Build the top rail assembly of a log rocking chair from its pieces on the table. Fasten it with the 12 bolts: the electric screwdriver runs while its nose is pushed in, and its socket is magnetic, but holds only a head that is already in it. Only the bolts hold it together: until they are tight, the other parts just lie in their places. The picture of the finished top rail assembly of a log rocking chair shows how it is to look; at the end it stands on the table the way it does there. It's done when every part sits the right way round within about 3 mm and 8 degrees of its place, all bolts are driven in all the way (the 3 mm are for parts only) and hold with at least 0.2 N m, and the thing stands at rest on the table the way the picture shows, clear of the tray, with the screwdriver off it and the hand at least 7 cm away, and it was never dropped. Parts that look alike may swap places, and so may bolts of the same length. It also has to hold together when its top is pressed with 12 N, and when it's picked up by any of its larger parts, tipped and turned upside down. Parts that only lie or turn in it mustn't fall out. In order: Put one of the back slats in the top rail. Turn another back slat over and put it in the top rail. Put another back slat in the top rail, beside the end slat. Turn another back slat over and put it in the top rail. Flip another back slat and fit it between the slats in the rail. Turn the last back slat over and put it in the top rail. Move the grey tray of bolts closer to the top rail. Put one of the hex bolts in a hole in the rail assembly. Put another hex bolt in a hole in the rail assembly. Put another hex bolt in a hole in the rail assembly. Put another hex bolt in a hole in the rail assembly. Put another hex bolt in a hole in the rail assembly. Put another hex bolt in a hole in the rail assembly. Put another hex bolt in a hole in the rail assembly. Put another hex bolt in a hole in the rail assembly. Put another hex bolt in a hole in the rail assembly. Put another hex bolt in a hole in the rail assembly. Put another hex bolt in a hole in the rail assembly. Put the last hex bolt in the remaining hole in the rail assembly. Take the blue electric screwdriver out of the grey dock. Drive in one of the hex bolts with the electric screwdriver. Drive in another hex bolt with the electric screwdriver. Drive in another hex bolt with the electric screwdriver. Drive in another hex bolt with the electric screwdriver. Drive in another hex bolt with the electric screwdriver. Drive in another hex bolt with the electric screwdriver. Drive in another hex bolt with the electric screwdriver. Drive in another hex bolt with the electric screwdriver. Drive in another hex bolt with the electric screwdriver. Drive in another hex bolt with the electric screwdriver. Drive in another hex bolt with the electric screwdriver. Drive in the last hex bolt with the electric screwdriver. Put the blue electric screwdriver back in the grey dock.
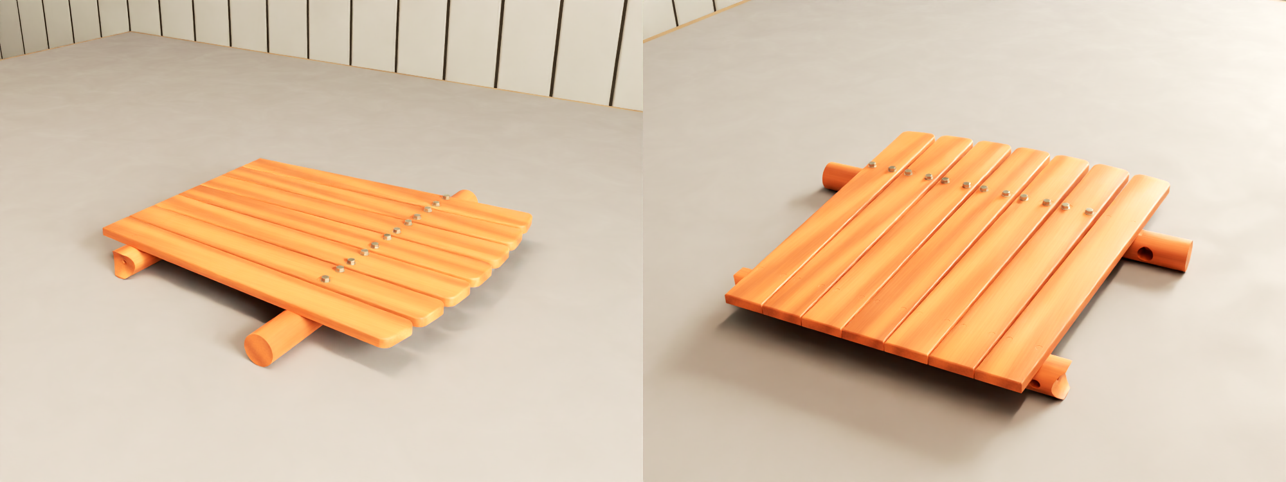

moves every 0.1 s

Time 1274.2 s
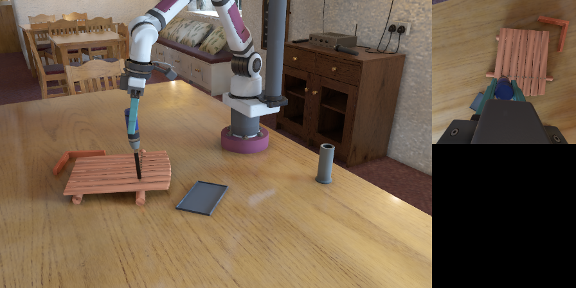C525 R442592479478597498489499599030

R500502500
R500501500
R500501499
R500503499
R500504500
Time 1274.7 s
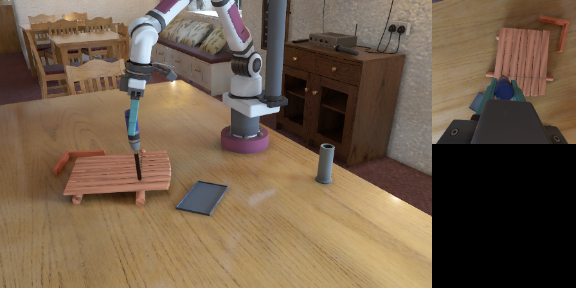C525 R442592479478597499489499599030

R501506500
R501507500
R500506499
R500505499
R500505500
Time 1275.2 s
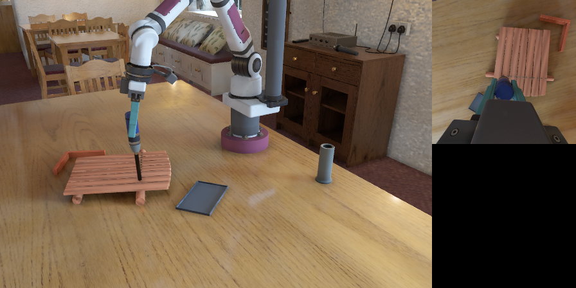C525 R442593479478597499488498599030

hold
hold
hold
hold
hold
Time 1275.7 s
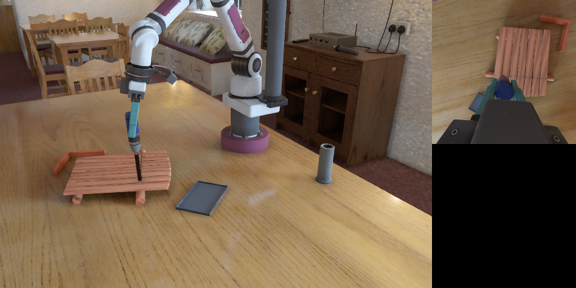C525 R442594479478597499488499599030

hold
hold
hold
R500505500
hold
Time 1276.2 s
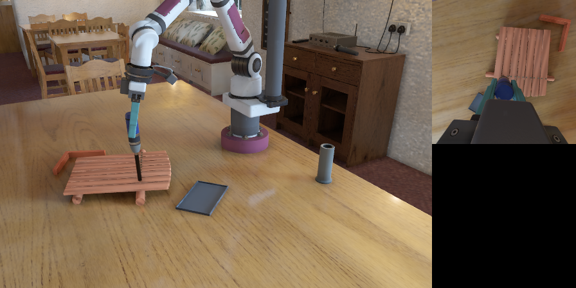C525 R442594479478597499488499599030

hold
hold
hold
hold
R501504500
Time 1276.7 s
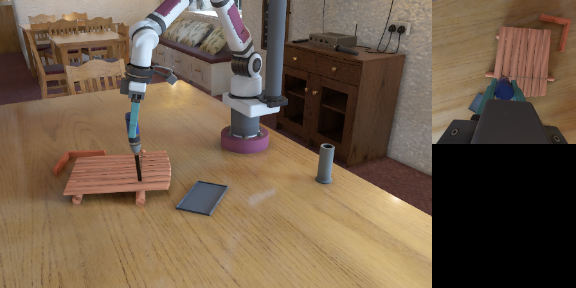C525 R442594479478597499488499599030

hold
hold
R500504499
hold
R500504500
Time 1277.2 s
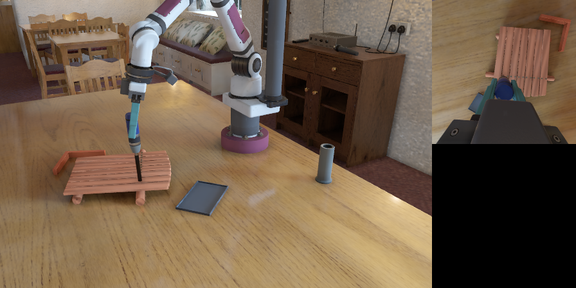C525 R442594479477597499488498599030

R500504500
hold
hold
R500504500
R500505500
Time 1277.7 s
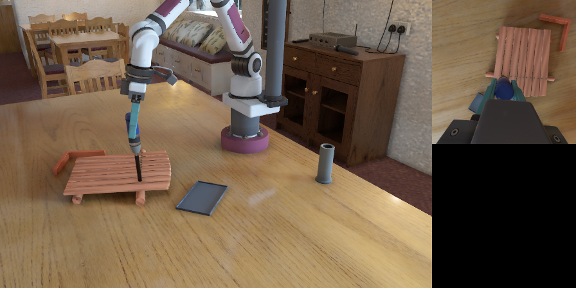C525 R442594479478597499488499599030

hold
hold
hold
hold
hold
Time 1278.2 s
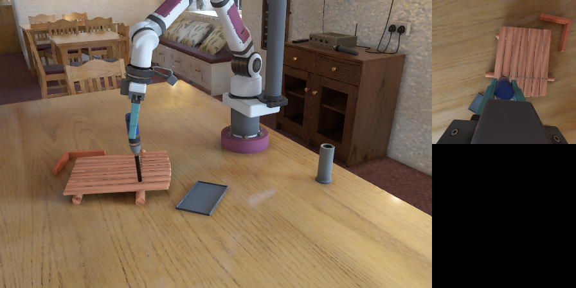C525 R442594479478597499488499599030

hold
R500504500
hold
hold
R500504500
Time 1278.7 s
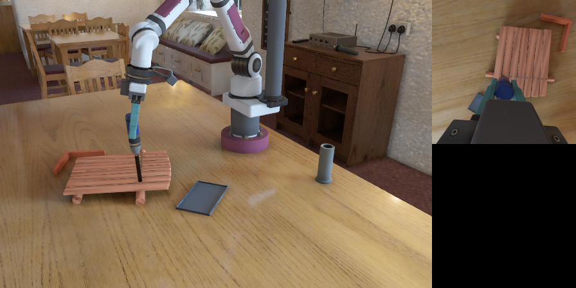C525 R442595479478597498487499599030

hold
hold
R500505500
hold
hold
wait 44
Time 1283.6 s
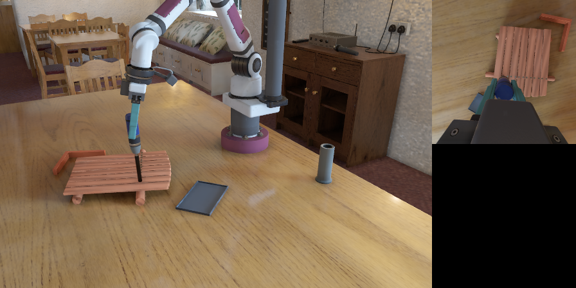C525 R442595479478597499488499599030

R500503500
R500502500
R500500500
R500499499
R501500495502500500500
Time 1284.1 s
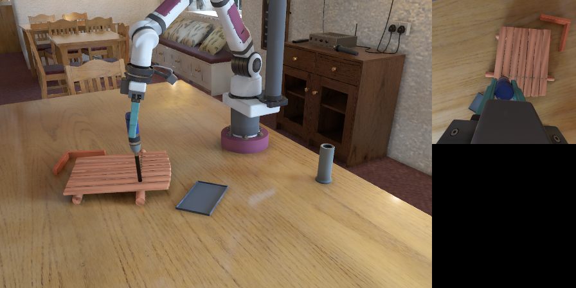C525 R442594479478597499489499599030

R501502490506500501500
R501503484510500501500
R500503479512500501500
R500504478512499502490
R501505478511499503490
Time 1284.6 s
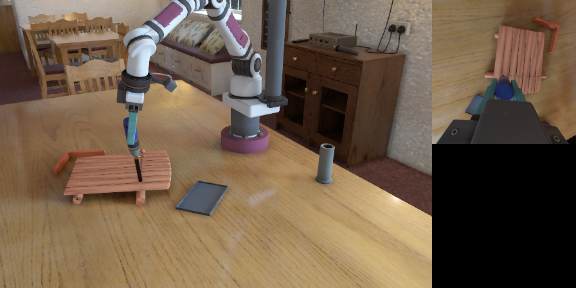C525 R443594470476595521489476596030

R501505480509499503490
R500504483507499502500
R498503486505499502500
R499503487503499502500
R499503490502500502500
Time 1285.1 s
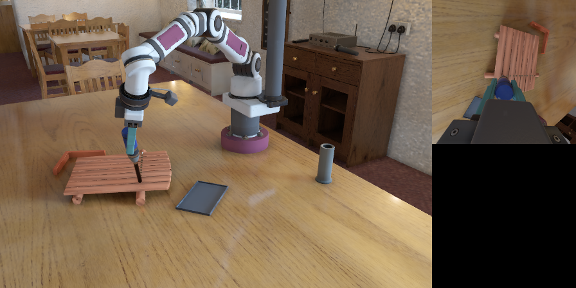C525 R444595462474589537490459591030

R499502494502500502500
R499500497
R499497499
R499493502498500500500
R500491504497500499500
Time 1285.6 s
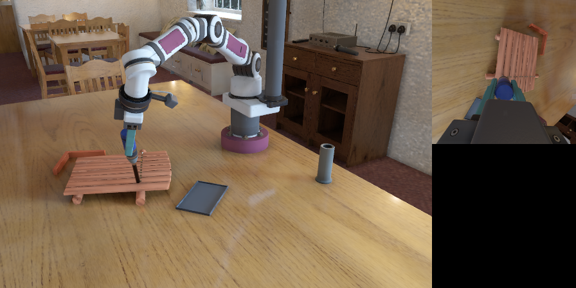C525 R444595461473588538490458590030

R503486505497497499500
R508480505498494498500
R517479504498489497500
R526483504498484496500
R532487505497480495500
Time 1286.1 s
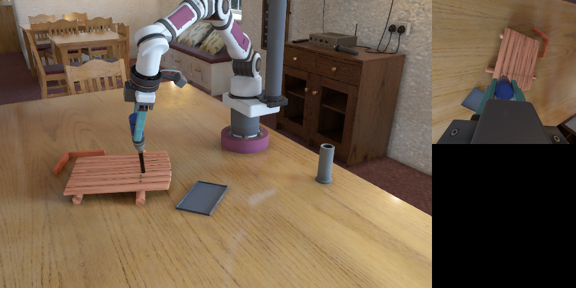C525 R450586463470591529474463589030

R535489506497478494500
R539491507496474493500
R542493507496469492500
R543492508495467492500
R544491508495466491500
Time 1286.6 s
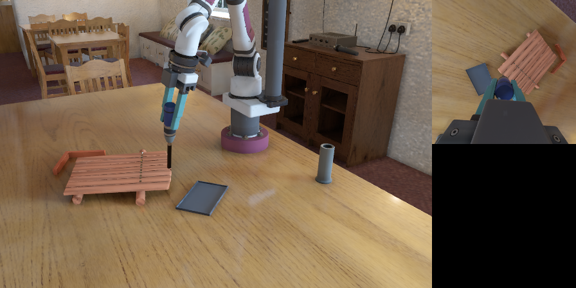C525 R469582466472596505429476566030

R544491507495464491500
R543493506495464491500
R542492506495464491500
R542491506495464491500
R542491506495464491500
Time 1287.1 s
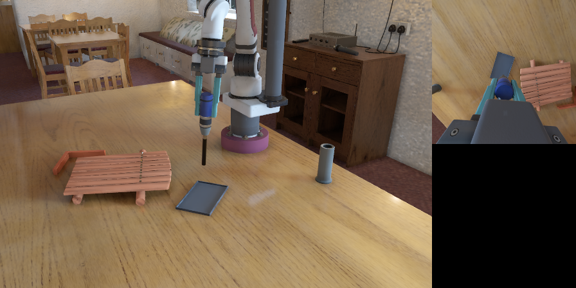C525 R491579468492598482401493509030

R541492507495464491500
R542492508495463491500
R542492509494463491500
R543491509494464491500
R544491509494464491500
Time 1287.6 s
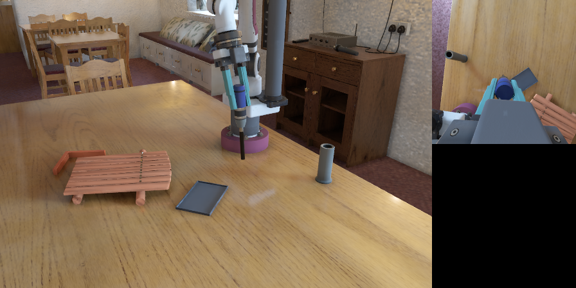C525 R514575471521595477416505446030

R546491509494463491500
R546491511494463491500
R548490513495464491500
R551490513494464491500
R552490514494465491500
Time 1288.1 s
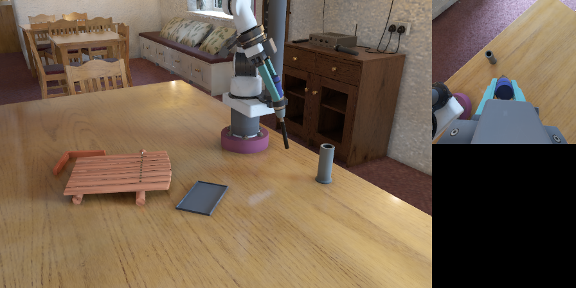C525 R541571477546588490469506405030

R549492514495468492500
R542496512496474493500
R533501509497480494500
R523506505498487496500
R513510502499494498500
